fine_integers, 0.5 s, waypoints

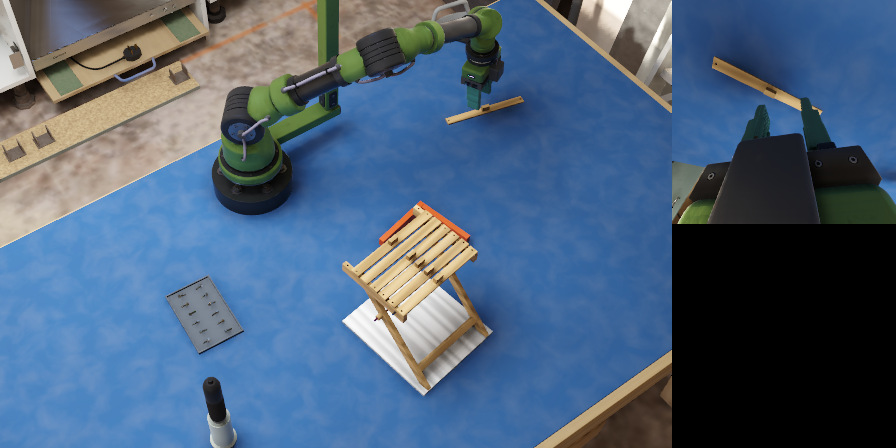R 118 517 67, 3 8 -100, 41 -91 -7, 43. Camera 1139 -574 1605, -48 33 -81, 57 82 0
11768,51715,6704,-29946,-6483,-670,4269

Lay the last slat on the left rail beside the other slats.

11910,53967,6952,-31155,2672,15,4669
